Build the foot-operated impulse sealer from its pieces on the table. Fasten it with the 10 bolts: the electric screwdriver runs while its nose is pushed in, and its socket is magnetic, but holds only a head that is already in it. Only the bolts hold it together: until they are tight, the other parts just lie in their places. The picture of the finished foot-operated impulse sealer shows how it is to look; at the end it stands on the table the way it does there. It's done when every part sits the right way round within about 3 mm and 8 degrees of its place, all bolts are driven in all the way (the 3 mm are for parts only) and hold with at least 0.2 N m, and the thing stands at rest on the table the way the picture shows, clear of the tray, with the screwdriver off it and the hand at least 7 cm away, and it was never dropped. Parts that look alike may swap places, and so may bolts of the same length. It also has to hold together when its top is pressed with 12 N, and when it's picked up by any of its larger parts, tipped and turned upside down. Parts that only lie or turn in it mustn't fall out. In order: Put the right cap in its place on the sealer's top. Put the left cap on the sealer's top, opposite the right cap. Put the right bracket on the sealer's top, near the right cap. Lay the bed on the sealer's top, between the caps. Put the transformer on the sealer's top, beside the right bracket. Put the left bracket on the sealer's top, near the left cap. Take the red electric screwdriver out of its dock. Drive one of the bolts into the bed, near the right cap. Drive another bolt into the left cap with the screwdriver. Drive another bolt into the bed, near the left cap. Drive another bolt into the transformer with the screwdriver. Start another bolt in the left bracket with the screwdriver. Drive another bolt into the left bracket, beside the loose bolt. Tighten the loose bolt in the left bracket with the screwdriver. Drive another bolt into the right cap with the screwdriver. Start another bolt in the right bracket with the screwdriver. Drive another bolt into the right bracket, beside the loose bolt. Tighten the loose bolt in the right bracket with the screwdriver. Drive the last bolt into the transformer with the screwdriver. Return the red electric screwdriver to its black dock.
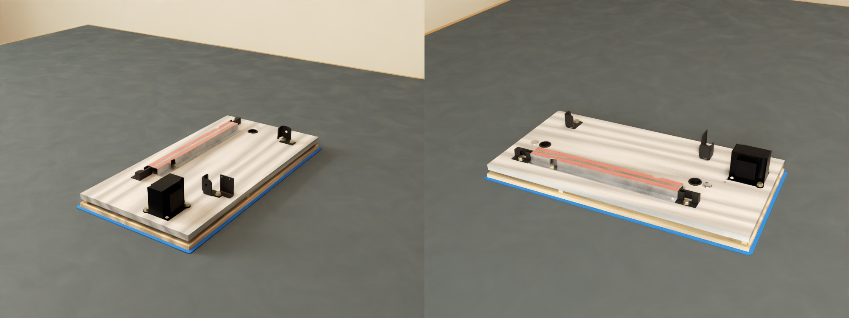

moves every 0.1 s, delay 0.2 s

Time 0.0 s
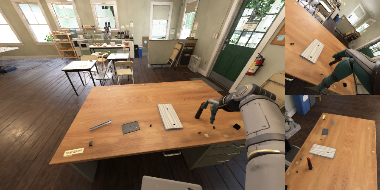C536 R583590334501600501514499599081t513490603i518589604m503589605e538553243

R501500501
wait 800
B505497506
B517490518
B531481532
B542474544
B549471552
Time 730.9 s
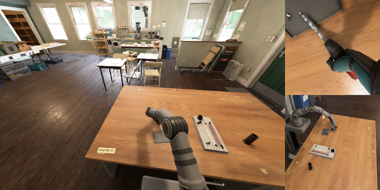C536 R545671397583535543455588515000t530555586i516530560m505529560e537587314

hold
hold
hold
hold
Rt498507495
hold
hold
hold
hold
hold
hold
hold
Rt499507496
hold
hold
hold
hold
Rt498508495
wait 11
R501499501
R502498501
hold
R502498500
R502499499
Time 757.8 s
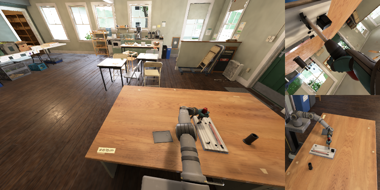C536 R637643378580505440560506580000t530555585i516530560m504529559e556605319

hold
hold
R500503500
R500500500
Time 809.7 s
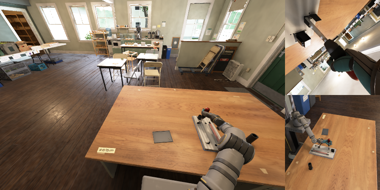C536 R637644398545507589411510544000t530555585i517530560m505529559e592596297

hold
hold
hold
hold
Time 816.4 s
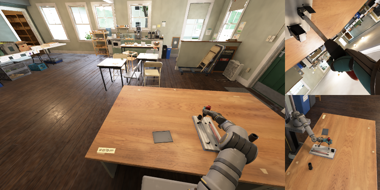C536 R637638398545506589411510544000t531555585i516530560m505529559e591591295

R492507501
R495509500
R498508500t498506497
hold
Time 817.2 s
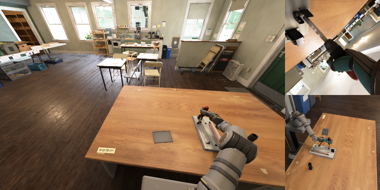C536 R634641399545506589411510544000t531555586i516530560m505529559e591591296

hold
hold
hold
Rm501510487
hold
Rt497506496
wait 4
Rm500510487
hold
hold
hold
Rm499511487
hold
R499500500
R500502500t498506496
R500503499
R500504499
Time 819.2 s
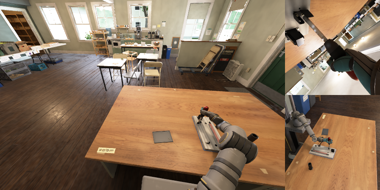C536 R634641399545506589411510544000t530555586i516530560m504529559e591591296

R500504499t499506497
R500504499
R500504500
R500506500m501510487
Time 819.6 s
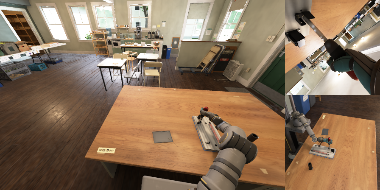C536 R634642398545506589411510544000t530555586i516530560m504529559e591592296

R500507500
R500507500
R500507500
R500506500
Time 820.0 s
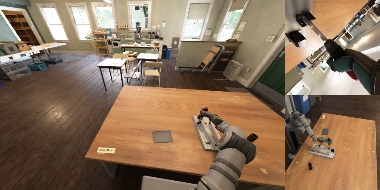C536 R634643399545507589411510544000t530554586i516530560m505529559e591593296

R500506500
R500506500t498506495
R500506500
R500506500
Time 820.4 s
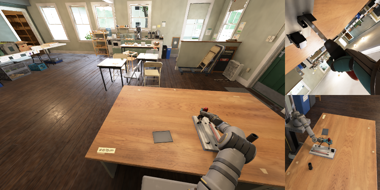C536 R634643399545507589411510544000t530554586i516530560m505529559e592593296

hold
Ri502507484
hold
Rt498506497
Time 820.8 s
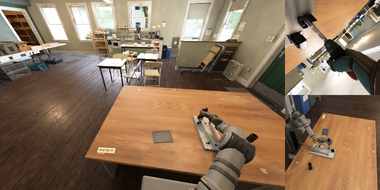C536 R634644399545507589411510544000t530555585i516530560m505529559e592594297

hold
hold
hold
Rm500511487
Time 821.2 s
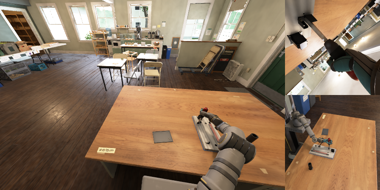C536 R634644399545507589411510544000t530555585i517530560m505529559e592594297

hold
hold
hold
hold
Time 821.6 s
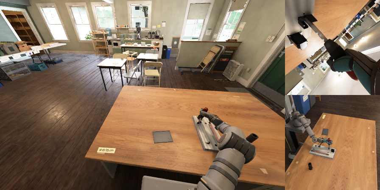C536 R634644399545507589411510544000t530555586i517530560m505529559e592594297

hold
hold
hold
hold
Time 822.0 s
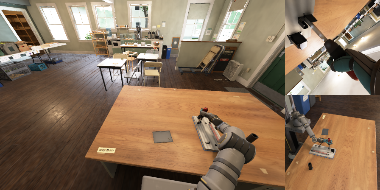C536 R634644399545507589411510544000t530555586i517530560m505529559e592594297

hold
R500503500
R500500500
R500496500
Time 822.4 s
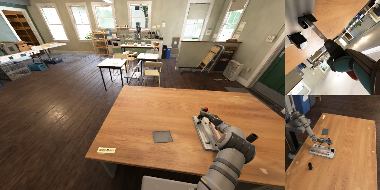C536 R634644399545507589411510544000t530555586i517530560m505529559e592594297

R500490500i501507485
R499487500
R499485500m499510487
R499485500
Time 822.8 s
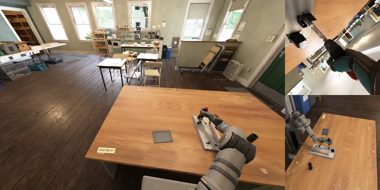C536 R634643399545507589411510544000t530555586i517530560m505529559e591592296

hold
R500495500
hold
Rm500510486
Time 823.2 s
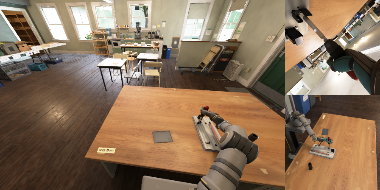C536 R634639399545506589411510544000t530555586i516530560m504529560e591590295

Rt499507496
hold
hold
Rt498507495
Rm501510487
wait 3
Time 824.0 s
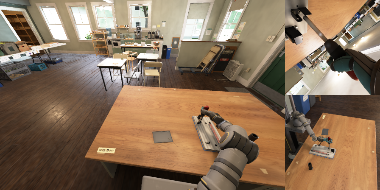C536 R634639398545506589411510544000t531555585i517530560m505529559e591590295

hold
hold
hold
Rm499510487
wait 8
Rm500510487
hold
hold
hold
hold
Rt497507496
hold
hold
hold
Ri501507484m501510487
hold
hold
hold
hold
Rm500510487
Rt498507496
hold
hold
Rm499510487
hold
hold
hold
hold
hold
hold
hold
Rt499507495m500510487
hold
hold
hold
hold
hold
Rm501510487
hold
hold
hold
Rt498507496
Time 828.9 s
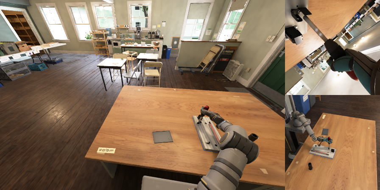C536 R634639398545506589411510544000t531555586i517530560m505529559e591590295

hold
Rm500510487
hold
Rm499510487
hold
hold
hold
hold
Rt497507496
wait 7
Rt498507495
Ri502507485
Rm501510487
hold
hold
hold
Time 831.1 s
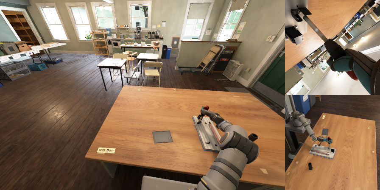C536 R634639398545506589411510544000t530555585i517530560m505529559e591590295

hold
hold
Rm499510487
Ri501507485
hold
hold
Rt498506496
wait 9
Rm500511487
hold
hold
hold
hold
hold
hold
hold
Rm501510487
Rt499506496
hold
hold
hold
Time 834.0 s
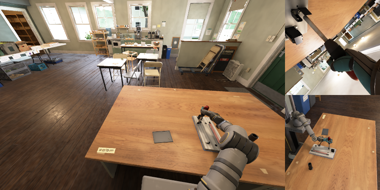C536 R634639398545506589411510544000t531555585i516530560m505529559e591590295

Ri500507484m500510487
hold
Rm499510487
hold
Rt498506497
hold
hold
Rt498506496
hold
Ri501507485
Rt498506496
hold
hold
hold
Ri502507484
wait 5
Rm501510487
hold
hold
hold
Ri501507485
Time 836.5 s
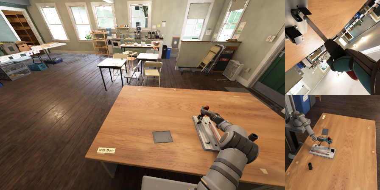C536 R634639398545506589411510544000t531555585i517530560m505529559e591590295

Rm500510487
hold
Rm499510487
hold
hold
Rt497507496
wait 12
Rt498507496
Rm501510487
hold
hold
hold
hold
Rm500510487
Rt499507495
hold
hold
Rm499510487
hold
hold
hold
hold
Ri500507484
hold
R499495499
R499488499
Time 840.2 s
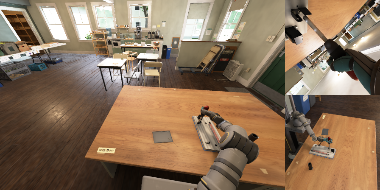C536 R634639398545506589411510544000t531555585i516530560m504529559e591590295

R496482495498497496500t498506496
R492479489495492491500m500510487
R487482480492487484500i501507484
R482489473490482479500
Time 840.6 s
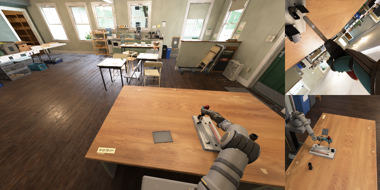C536 R632634397542506591410515541000t530555585i516530560m504529559e590587294

R478496468489478475500t498506496
R476501465489475472500
R475504464489474472500m501510487
R475506464490472472500
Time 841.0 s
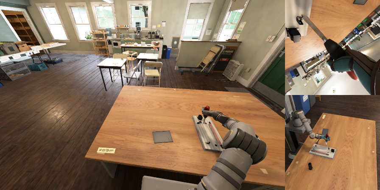C536 R627633389527507596410537522000t530555585i516530560m504529559e587580292

R475507464491471472500i502507485
R476508464492470473500
R476508465493470473500
R476509465493469474500
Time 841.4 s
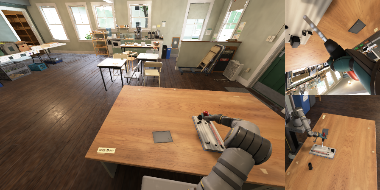C536 R618635379501511599422563494000t530555585i517530560m505529559e583574290

R476509466494468475500
R476510466494467476500m499510487
R476510467495466477500
R476510468495466477500
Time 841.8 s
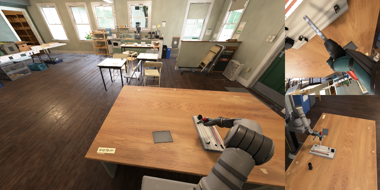C536 R611638368475520595447579469000t530555585i517530560m505529559e580570288

R476510468496465478500
R475510469496465479500
R475511468496464480500
R475512469497464481500i501507484
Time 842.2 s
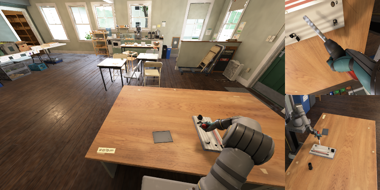C536 R603641359450532581479586453000t530555585i517530560m504529559e576567287

R476513469497463481500
R475513470497462482500
R475513470497462483500
R474513470496462485500
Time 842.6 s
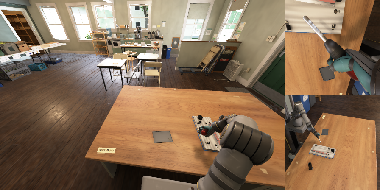C536 R595646349432545558514585450000t530555585i517530560m504529559e571563286

R474514469496462486500
R474514470496462486500
R474514470496461487500
R473515471496461488500
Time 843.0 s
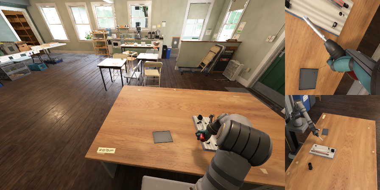C536 R587650339423557527544579459000t530555585i517530560m504529559e566560285

R473515471496461489500
R473516472496461489500
R473517472495461490500
R473517472495461491500t497507497
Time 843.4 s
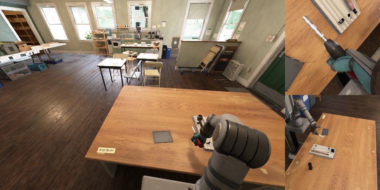C536 R579655329426567494566572478000t530555585i517530560m504529559e561557283

R473518472494462492500m501510487
R474518473494464492500
R476519476495468493500
R479521480496472495500
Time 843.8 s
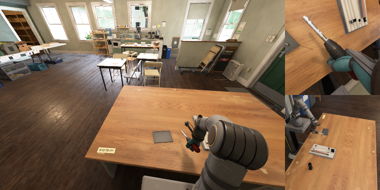C536 R571661320440571464576565503000t530555586i516530560m505529559e556556282

R484522486497479496500
R490522492t498507495i501507485
R494518497499493498500m500510487
R497514500
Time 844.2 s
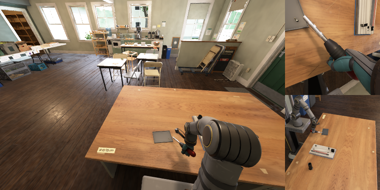C536 R566668314455572447576562519000t530555586i516530560m505529559e554556284

R499508501
Rm499510487
hold
hold
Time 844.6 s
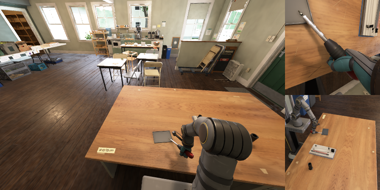C536 R565671314457572446576561521000t530555586i516530560m504529559e554558286

hold
R500499501501500500500
hold
hold
Rm500510487
R501499500t498506496
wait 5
Rm501510487
hold
hold
hold
hold
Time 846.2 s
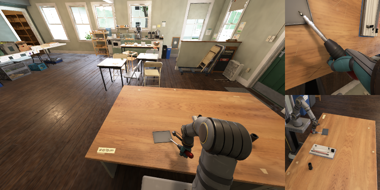C536 R565671314457572446576561521000t531555586i517530560m504529559e554558286

hold
Rm500510487
Rt499505497
hold
Rm499510487
hold
hold
Ri502507485
hold
hold
hold
hold
hold
Rm500510487
hold
hold
hold
hold
Ri501507484
hold
hold
hold
hold
Rt498505497
hold
Rm501510487
hold
Rt497506497
hold
hold
Rm500510487
hold
Rm499510487
Rt498506496
hold
hold
hold
hold
hold
Ri501507485
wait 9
Rm501510487
hold
hold
hold
hold
hold
Rm500510487
hold
hold
Rm499510487
Rt499506496
hold
hold
hold
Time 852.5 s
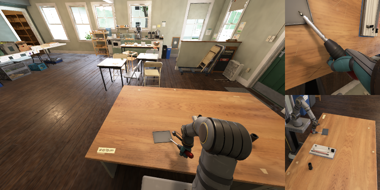C536 R565671314457572446576561521000t531555586i516530560m505529559e554558286

hold
hold
hold
Rt498506496
hold
hold
Rm500510487
hold
Rt498506497
hold
hold
hold
Rm501510487
hold
hold
hold
hold
hold
Rm500510487
hold
hold
Rm499510487
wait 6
Rt498507496
hold
hold
hold
Ri502507485
hold
Rt497507495m500510487
hold
hold
hold
Rt498506496
hold
hold
Rm501510487
hold
Ri501507485
R500501501
R500504502
R499507504m500510486
R499508504
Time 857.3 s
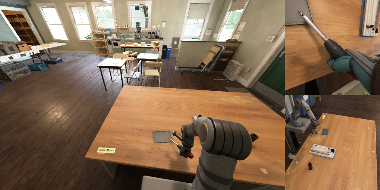C536 R565672314457572446576561521000t530555585i517530560m505529559e554558286

R499507504t498505497
R499505503m499510487
R498503504
R498501505
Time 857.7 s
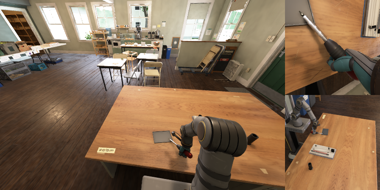C536 R565674315457572446576561521000t530555585i517530560m505529559e554559289

R498500505
hold
R499499502
hold
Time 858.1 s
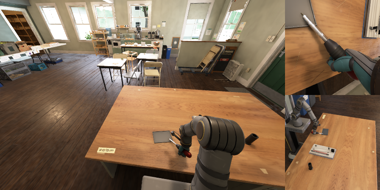C536 R564675316457573446576561522000t530555585i517530560m504529559e554560290

hold
hold
hold
hold
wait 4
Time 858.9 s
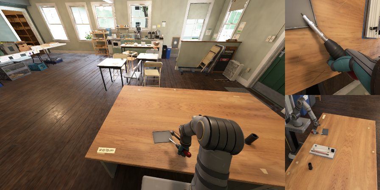C536 R564675317457573446576561521000t531555586i517530560m504529559e554560290

hold
hold
Rm500511487
hold
hold
hold
Rt499506497
hold
Rm501510487
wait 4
Rm500510487
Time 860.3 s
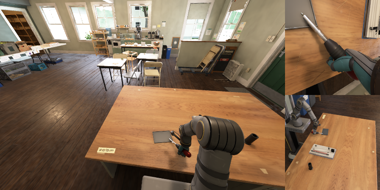C536 R564675317457573446576561521000t531555586i517530560m505529559e554560290

hold
Rm499510487
R500500502t498506495
R499500504
R498501506
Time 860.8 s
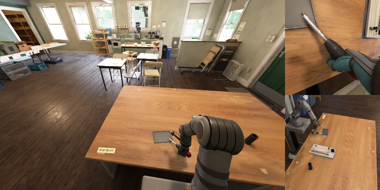C536 R564675317457573446576561521000t531555586i517530560m505529559e554560290

R496500508
R494500510t498506497
R493500512
R492500514
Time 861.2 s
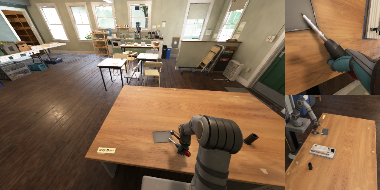C536 R563675318457573446576561522000t531555584i517530560m504529559e554560291

R492500514t498506497
R492500515
R492500515
R492499515
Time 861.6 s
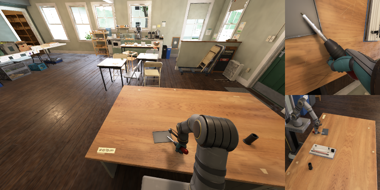C536 R561675322457573447576561522000t531555586i517530560m504529559e553562293

R492499514
R492499514
R493499513
R494499512
